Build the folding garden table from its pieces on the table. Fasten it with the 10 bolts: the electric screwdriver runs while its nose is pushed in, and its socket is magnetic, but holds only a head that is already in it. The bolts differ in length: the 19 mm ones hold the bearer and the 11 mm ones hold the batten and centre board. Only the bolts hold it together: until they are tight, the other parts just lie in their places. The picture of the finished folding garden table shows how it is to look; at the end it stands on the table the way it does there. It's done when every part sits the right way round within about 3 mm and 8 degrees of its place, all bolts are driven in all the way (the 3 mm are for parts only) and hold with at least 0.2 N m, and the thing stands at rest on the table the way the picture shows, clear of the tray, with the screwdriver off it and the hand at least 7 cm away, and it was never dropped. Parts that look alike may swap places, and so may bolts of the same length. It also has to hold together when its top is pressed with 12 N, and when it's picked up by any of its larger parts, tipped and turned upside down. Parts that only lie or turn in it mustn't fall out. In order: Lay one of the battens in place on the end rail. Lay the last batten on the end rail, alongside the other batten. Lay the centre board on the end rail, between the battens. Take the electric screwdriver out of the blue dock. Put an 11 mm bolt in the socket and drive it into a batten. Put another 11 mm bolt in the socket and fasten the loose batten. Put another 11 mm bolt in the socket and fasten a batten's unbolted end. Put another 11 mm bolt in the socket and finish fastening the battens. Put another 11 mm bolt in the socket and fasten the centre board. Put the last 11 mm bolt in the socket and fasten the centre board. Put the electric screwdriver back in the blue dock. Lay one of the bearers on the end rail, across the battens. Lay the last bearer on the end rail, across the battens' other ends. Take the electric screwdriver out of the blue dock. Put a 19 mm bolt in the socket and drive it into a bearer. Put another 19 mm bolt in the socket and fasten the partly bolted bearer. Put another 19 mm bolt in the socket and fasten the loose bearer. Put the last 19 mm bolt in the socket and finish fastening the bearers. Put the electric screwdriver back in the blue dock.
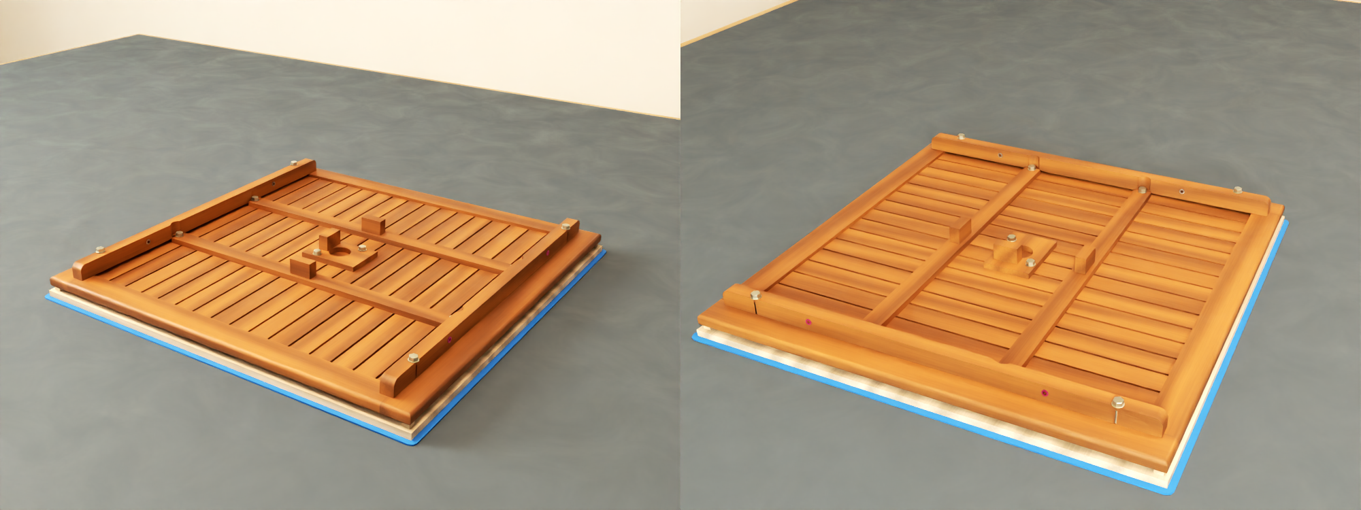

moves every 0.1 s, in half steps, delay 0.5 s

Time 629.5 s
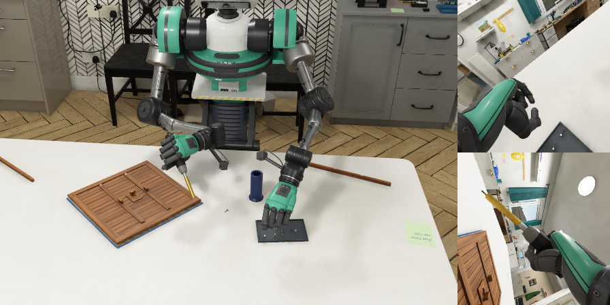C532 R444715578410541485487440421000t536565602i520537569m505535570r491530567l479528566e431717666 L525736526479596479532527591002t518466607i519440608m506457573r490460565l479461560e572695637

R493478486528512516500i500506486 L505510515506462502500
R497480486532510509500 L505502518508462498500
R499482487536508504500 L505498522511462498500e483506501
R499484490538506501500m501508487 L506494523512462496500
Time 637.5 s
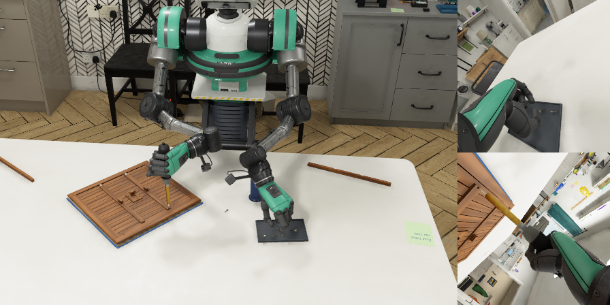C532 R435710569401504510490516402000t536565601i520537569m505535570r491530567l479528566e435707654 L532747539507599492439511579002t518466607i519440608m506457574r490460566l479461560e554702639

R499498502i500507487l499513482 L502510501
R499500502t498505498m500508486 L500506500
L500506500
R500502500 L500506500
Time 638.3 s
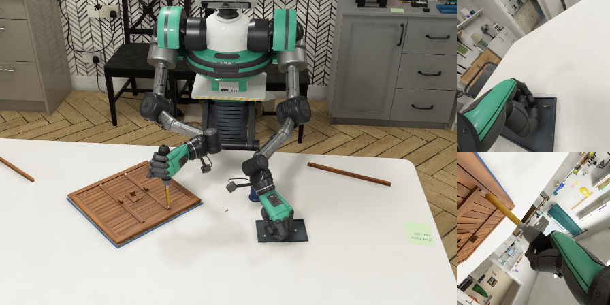C532 R435711569401504510490516402000t536565601i520537569m505535570r491530567l479528566e435707654 L532755539506599491443511582002t517466606i519440608m506457574r490460566l479461560e554704641

Lt501501502
Rl498512481
hold
Lt501502502
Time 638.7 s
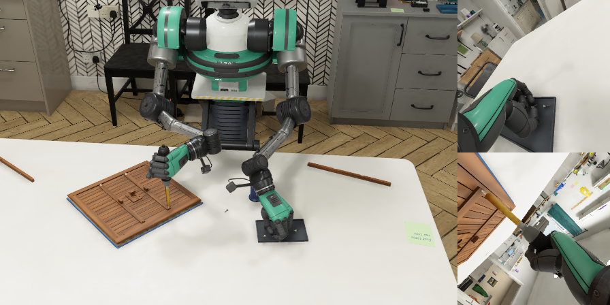C532 R435712569401504510490516402000t536565602i520537569m505535570r491530567l479528566e436707654 L532755539506599491443511582002t517465606i519440608m506457574r490460566l479461560e554704641

hold
Rm501508487 Lt501502503
hold
Ri500506486
Rl499513481
Li500501500
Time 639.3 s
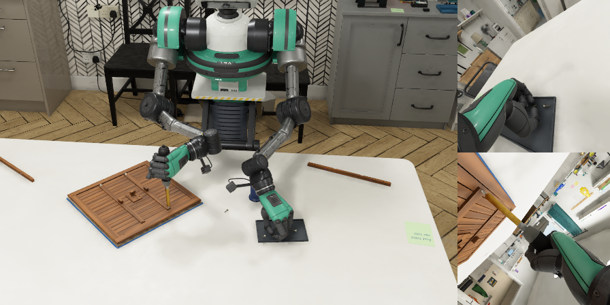C532 R435712569401504510490516402000t536565602i520537569m506535570r491530567l479528566e436707654 L532755539506599491443511582001t517465606i518440608m506457574r490460566l479461560e554704641

R501500498t499505496m500508487 Lt500497501i500505500
R500502500 L502504501t500496500i501505500
R500502500 Li501505500
Rt498505497 Li501505499
Li500504500
Rm499508487 Lt500498501
Lt500501499i500501499
Lt501498498i501503498m500500497r500500497l500500498
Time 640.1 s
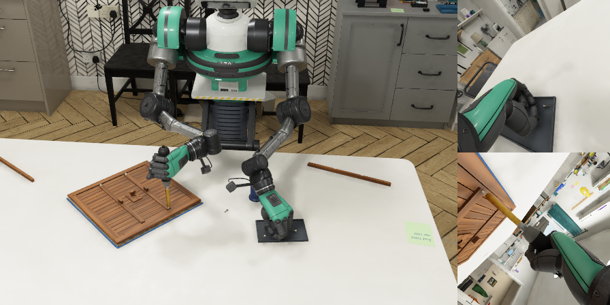C532 R435712569401504510490516402000t536565602i520537569m506535570r491530567l479528566e436707654 L532755539506599491443511582000t517463606i519444608m507457574r490460566l479461560e554704641

hold
Rt498504498 Lt500497499m500500497r500500497l501500497
Li500503499m500500497r500500497
Lm500500497r500500497l501499498
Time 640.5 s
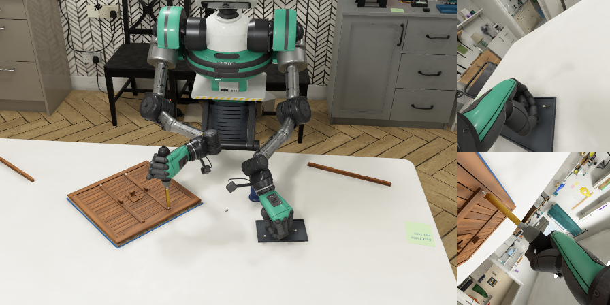C532 R435712569401504510490516402000t536566601i520537569m505535570r491530567l479528566e436707654 L532755539506599491443511582000t517461606i519448608m507457574r490460566l479461560e554704641

Lm500500497r500500497l500500498
Lm500500497r500500497l500500498
Rm500508486 Lm500500497l500500498
Lm500500497r500499498l500499498
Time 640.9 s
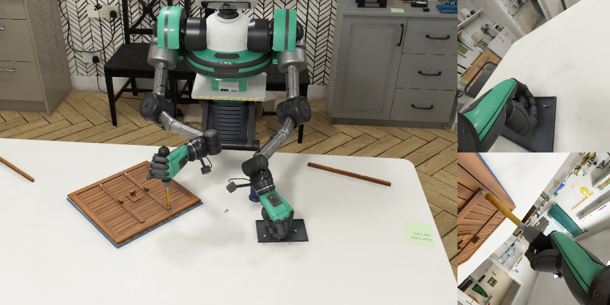C532 R435712569401504510490516402000t536565602i520537569m505535570r491530567l479528566e436707654 L533755539506599491443511582000t518461605i520448607m507457571r490460563l479461557e554704641

Lm500499498l500499498
L500500500r500499498
L500496500m500499499r499499499l500499499
L499494502i501503498
Rr500510483 L500488500r499499499
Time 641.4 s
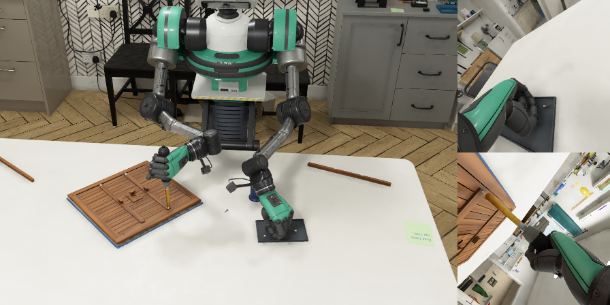C532 R435712569401504510490516402000t536565602i520537569m505535570r491530567l479528566e436707654 L532755539506599491443511582000t518461605i519448607m507457566r490460559l479460554e554704641

R500498500 L500484500
L500480500
Rl498512482 L500480500
L500482500
Rr499510483 L500486500
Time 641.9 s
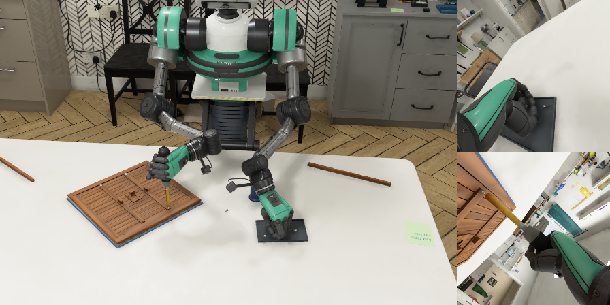C532 R435712569401504510490516402000t536565602i520537569m505535570r491530567l479528566e436707654 L532755539506599491443511582000t518461606i519448608m507455564r490458557l478459552e554704641

R500498500498502499500 L501492503
Rm501508487
hold
hold
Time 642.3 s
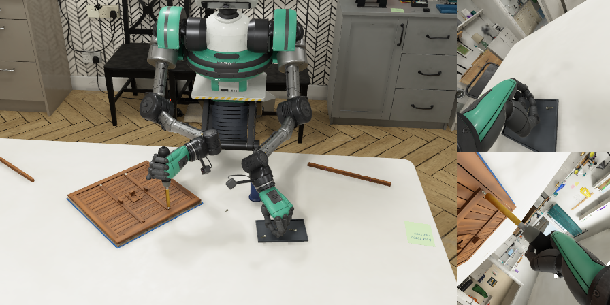C532 R435712569401504510491516402000t536565602i520537569m505535570r492530567l479528566e436707654 L532751539506599491443511582000t518461606i520448608m507455564r489458557l478459552e555704640

hold
hold
Rm500508487
Rr498510484
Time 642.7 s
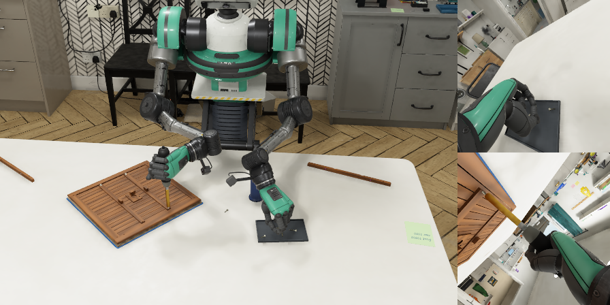C532 R435712569401504511490516402000t536565602i520537569m506535570r491530567l479528566e436707654 L533749539506599491443511582000t518461606i520448608m507455564r489458557l478459552e555704640

hold
Rl499512481
hold
Rm499508487
hold
Lt501496498
hold
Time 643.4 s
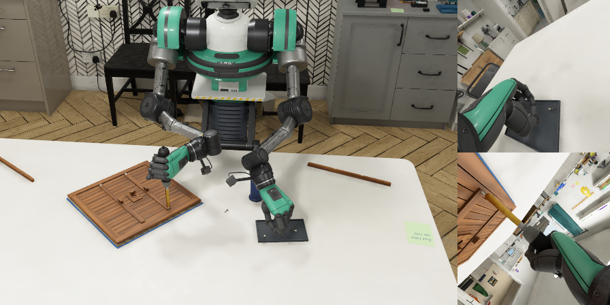C532 R435712569401504511490516402000t536565602i520537569m506535570r491530567l479528566e436707654 L532750539506599491443511582000t518461606i520448608m507455564r489458557l478459552e555704640

Rr499510484
hold
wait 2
Rm500508486
hold
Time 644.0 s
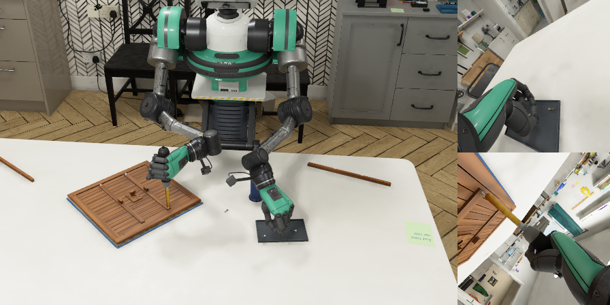C532 R435712569401504511490516402000t536565602i520537569m505535570r491530567l479528566e436707654 L532750539506599491443511582000t518461606i520448608m507455564r489458557l478459552e555704640

hold
hold
hold
Rr500510484 L500498500500498500500
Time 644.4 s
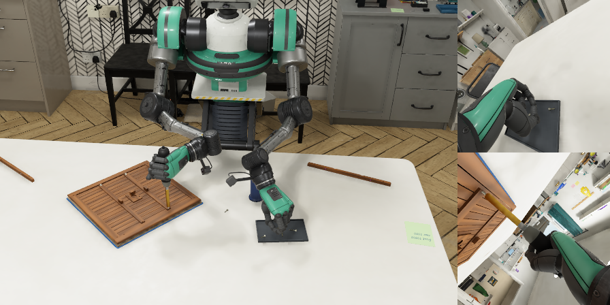C532 R435712569401504511490516402000t536565602i520537569m505535570r491530567l479528566e436707654 L532750539506599491443511582000t518461606i520448608m507455564r489458557l478459552e555704640

R502502501 L499498502500496500500
R502504501m501508487 L498498503500492500500
R502506501 L499500509500488500500
R500506500 L498500511500484500500
R500508500r499510484 L497500512501482503500
R500512500 L495500511501480503500
R500512500 L497500512502480501500
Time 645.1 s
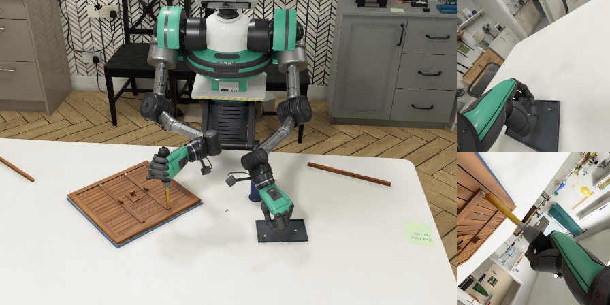C532 R435713569401504511490516402000t536565602i520537569m505535570r491530567l479528566e436707654 L532749539507599491442511581000t518461606i520448608m507455564r489458557l478459552e555703640

Rm500508487 L495502511502480501500
R502508501 L496502509502480501500
L496500509502480501500
L496498509502480501500
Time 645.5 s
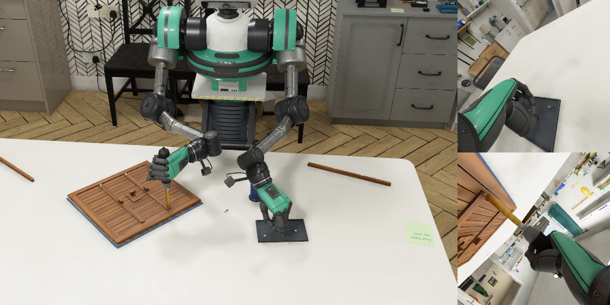C532 R435714569401504511490516402000t536565602i520537569m506535570r491530567l479528566e436707654 L532749542506600492433510574000t518461606i520448608m507455564r489458557l478459552e552703640

L495500511502480501500
Rr499510484 L498502511502480501500
R503508499l499513482 L496500509502482501500
L499500509502482501500
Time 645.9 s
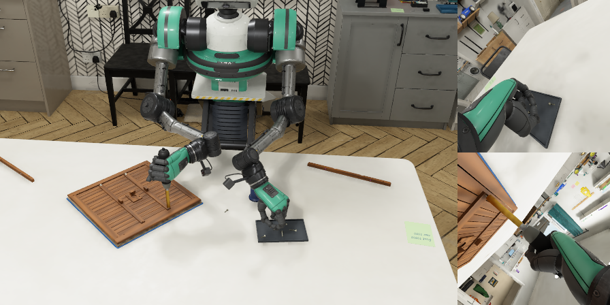C532 R435714569401505511490516402000t536565602i520537569m506535570r491530567l479528566e436708654 L531750544506600494423509564000t518461606i520448608m507455564r489458557l478459552e549702640

Rm500508486 L498500511502480501500
L498502511502480501500
R500508500 L496500509502480501500
L496500509502480501500e490482489
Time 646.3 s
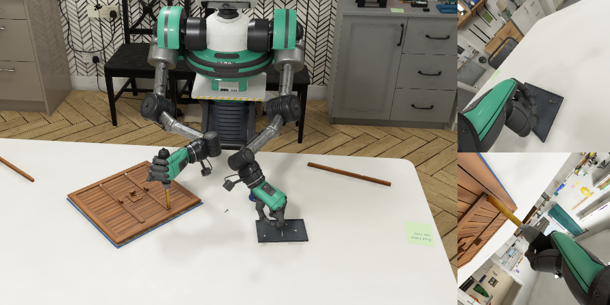C532 R435714569401505511490516402000t536565602i520537569m506535570r491530567l479528566e436708654 L530750546506600496415507552000t518461606i520448608m507455564r489458557l478459552e545701639

R501508498 L496502509502482501500
R503508499 L499508509502484501500
R503508499 L497512508502488501500e492486495
L500518504
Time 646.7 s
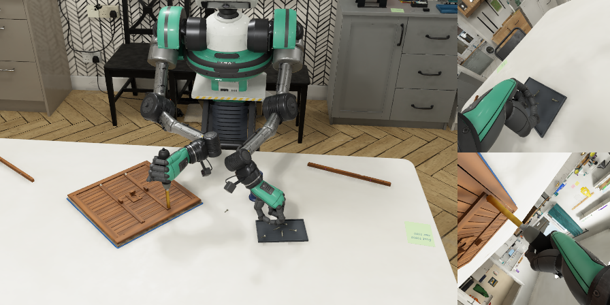C532 R435714569401504511490516402000t536565602i520537569m506535570r491530567l479528566e436708654 L530750549506600497409506540000t518461606i520448608m507455564r489458557l478459552e542699638

L501518498
L499516497
L499510497e502494497
L500508500
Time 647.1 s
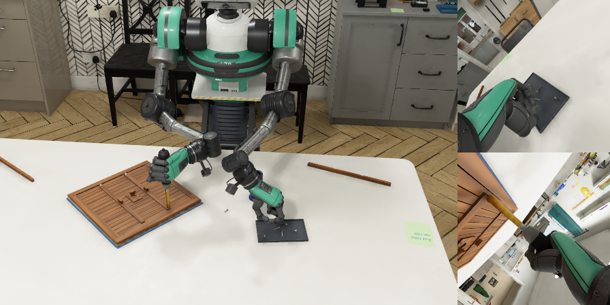C532 R435715569401505511490516402000t536565602i520537569m506535570r491530567l479528566e436708654 L529751551505600498404505529000t518461606i520448608m507455564r489458557l478459552e540696636

R503508499m499508487
hold
R501508498
hold
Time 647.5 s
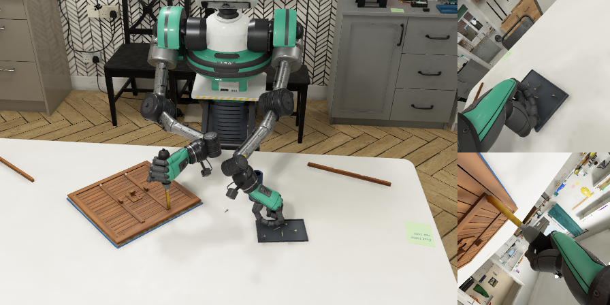C532 R435715569401505511490516402000t536565602i520537569m506535570r491530567l479528566e436708654 L529754551505600499404505528000t518461606i520448608m507455564r489458557l478459552e538694635

hold
R503508499m500508486
Rl498512482
hold
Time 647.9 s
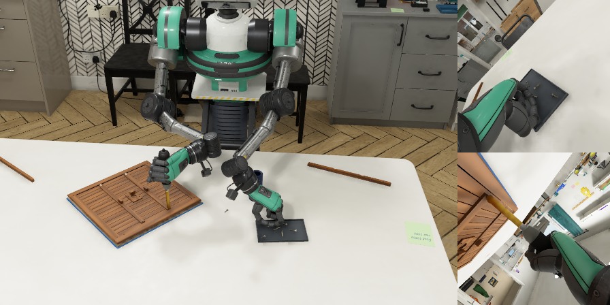C532 R435715569401505511490516402000t536565602i520537569m505535570r491530567l479528566e436708654 L529755551505600499404505528000t518461606i520448608m507455564r489458557l478459552e539693635

R502508501
Rm501508486
hold
hold
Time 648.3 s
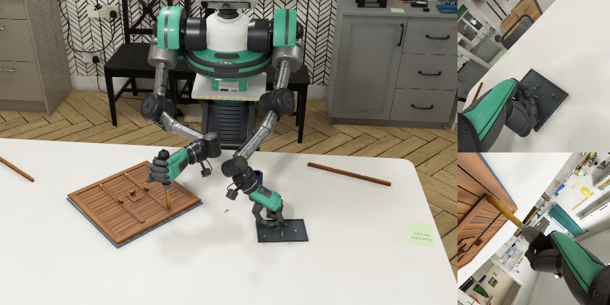C532 R435715569401505511490516402000t536565602i520537569m505535570r491530567l479528566e436708654 L529755551505600499404505528000t518461606i520448608m507455564r489458557l478459552e539693635

R501508498
hold
Rl499512481
hold
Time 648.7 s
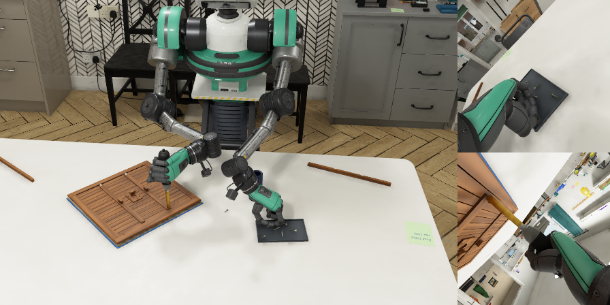C532 R435715569401505511490516402000t536565602i520537569m505535570r491530567l478528566e436708654 L529755551505600499404505528000t518461606i520448608m507455564r489458557l478459552e539693635

hold
hold
hold
hold
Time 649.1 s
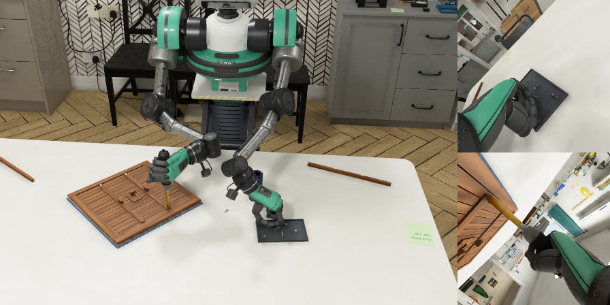C532 R435715569401505510491516402000t536565602i520537569m506535570r491530567l478528566e436708655 L529755551505600499404505528000t518461606i520448608m507455564r489458557l478459552e539693635

hold
hold
Rm500508487
hold
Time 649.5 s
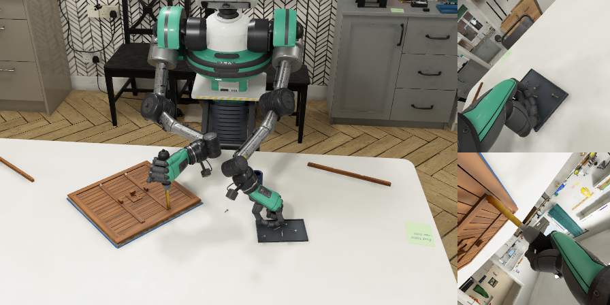C532 R435715569401505510490516402000t536565602i520537569m506535570r491530567l479528566e436708654 L529755551505600499404505528000t518461606i520448608m507455564r489458557l478459552e539693635

hold
hold
Rt498505497
hold
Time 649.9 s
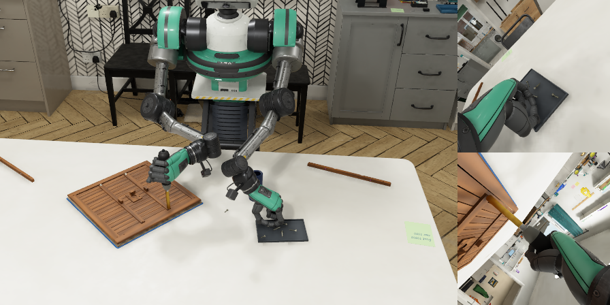C532 R435715569401505510490516402000t536565602i520537569m506535570r491530567l479528566e436708654 L529755551505600499404505528000t518461606i520448608m507455564r489458557l478459552e539693635

Lt500498499i500502499
R503504499r499510483 Lt500499500i500501500
R502500501 Lt500501500i500499500
R502494501 Lt500502500i500498500
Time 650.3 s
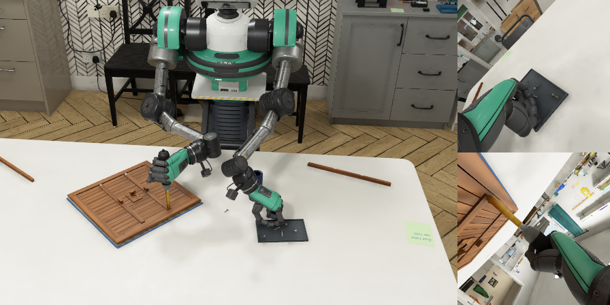C532 R435715569401505510490516402000t536565602i520537569m505535570r491530567l479528566e436708654 L529755551505600499404505528000t518461606i520448608m507455564r489458557l478459552e539693635

R500488500l499512481 Lt500503500i500497500
R503482499e494490494 L500496500t500505500i499493500m500501503r500501502l500501502
R503474499 L500488500t500503500m500501507r500501504l501502503e510494495
R502474501i501506486 L501478503m500501507l501502504
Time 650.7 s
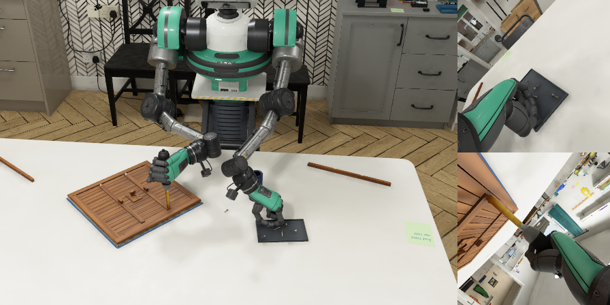C532 R435715569401505510490516402000t535565602i520537569m505535570r491530567l479528566e436708654 L529755551505600499404505528000t518461606i520448608m507455564r489458557l478459552e539693635

R501484503 L502474501m500500506r500501506l501502503
L499480502m499500504l501501503
L498486499r500500504l500500502
Ri500506486 L500492500t500500501r500500502l500500502
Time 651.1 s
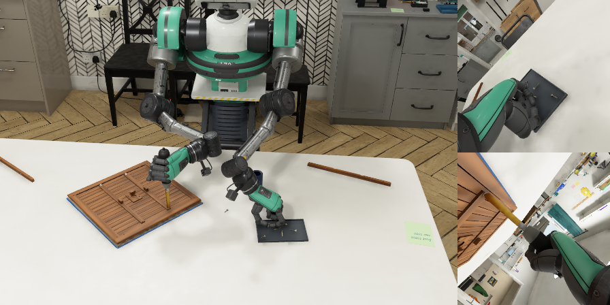C532 R435713568401504511490516402000t535565602i520537569m506535570r491530567l479528566e436707654 L529754551505600499404505528001t518465606i519443608m507456565r490459558l478459553e539693635

Lm500500501
Ll500500501
Rt499505497m499508486 Lr500500501
Ll500499501
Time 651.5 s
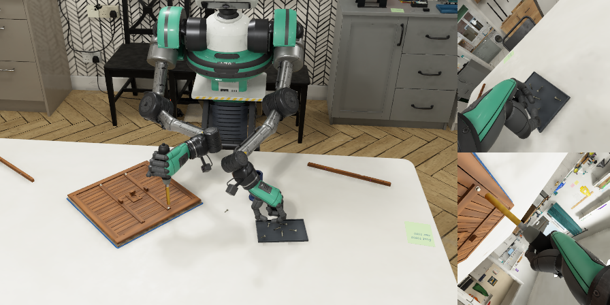C532 R435710569401504511490516402000t536565602i520537569m506535570r491530567l479528566e435706653 L529750551505600499404505528002t518466606i519440608m506457573r490460564l479462557e542693634

hold
hold
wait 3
Rm500508486
Rt498505497
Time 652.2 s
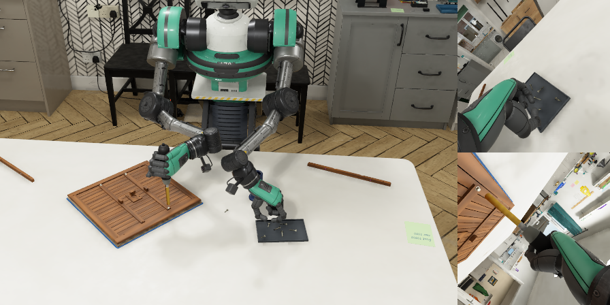C532 R435710569401504511490516402000t536565602i520537569m506535570r491530567l479528566e435706653 L529750551505600499404505528002t518466607i519440608m506457574r490460566l478461560e542693634

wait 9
Rm501508487
hold
Rl500512480
hold
Ri499506486 L500496500
L500488500
Rm500508487 L499478502502502501500t500502500i499498500
Rl499512481 L500470504505508503500
L498470506510516507500
Rm499508486 L498476506516522508500e528498494
Ri500506486 L497482505520526510500
Rl498512481 L496484507521530511500
L495486508523530512500
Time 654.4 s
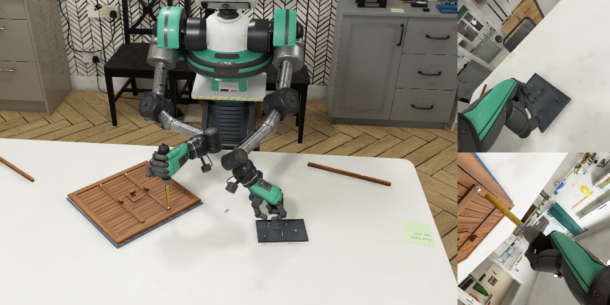C532 R435710569401504511490516402000t536565602i520537569m506535570r491530567l479528566e435706653 L529747551505600499404505528003t518466607i518440608m506457574r490460566l478461560e542693634

L496486509521530511500
L496486509520532513500
L496484509517532514500
L496484507516532513500
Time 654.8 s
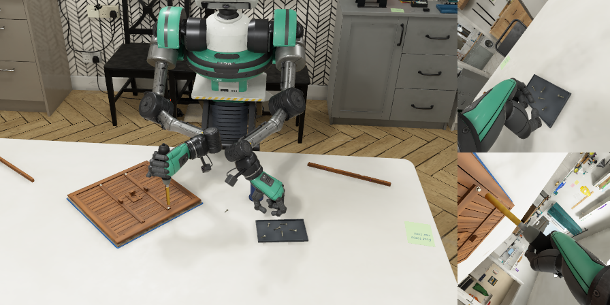C532 R435710569401504511490516402000t536565602i520537569m505535570r491530567l479528566e435706653 L528743552501600507408498539005t518468607i518438608m506457574r490460566l478461560e547693633

Rr499510484 L496484507513534513500
Rt498505497m500508487 L496486507513534513500
L497486508515534514500
L497486508513534513500
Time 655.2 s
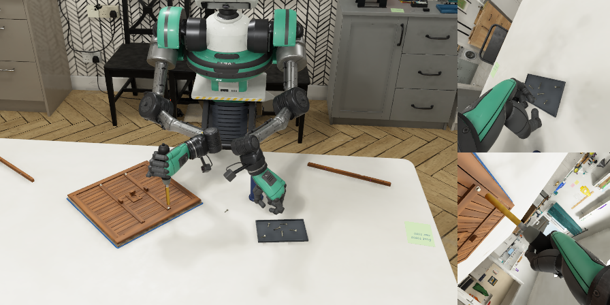C532 R435710569401504511490516402000t536565602i520537569m505535570r491530567l479528566e435706653 L527740554496597522419484556005t518468607i518438608m506457574r490460566l478461560e551692633

Rl499513481 L497486508510534514500
L496488507509534515500
L497490505507534514500
L498490503505536515500
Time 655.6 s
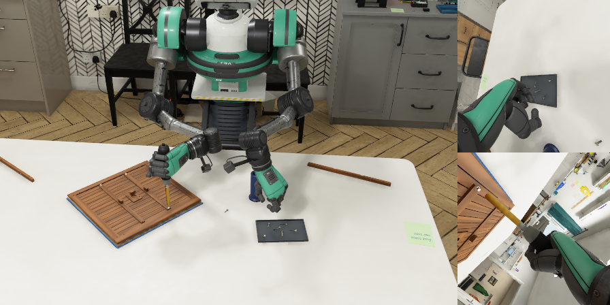C532 R435710569401504511490516402000t536565602i520537569m505535570r491530567l479528566e435706653 L526737556494594534436471571005t518468607i518438608m506457574r490460566l478461560e554692633

L500490504503536514500
L500490504503536514500
L500492504502534516500
Rm501508486 L499494502500534514500
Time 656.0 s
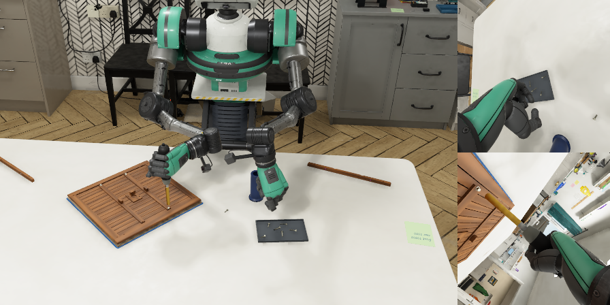C532 R435710569401504511490516402000t536565602i520537569m505535570r491530567l479528566e435706653 L525734558495590544460458582005t518468607i518438608m506457574r490460566l478461560e557692632

L501498503497534515500
L500500500496536514500
L503504499496536514500
L501504498493534515500
